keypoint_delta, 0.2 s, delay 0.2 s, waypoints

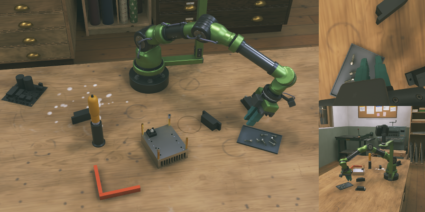R 330 1004 1065, -40 92 3, -19 -11 98, 16. Camera 1070, 0 66 75, 100 0 0

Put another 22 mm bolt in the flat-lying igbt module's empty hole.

R508506462472489512491493513
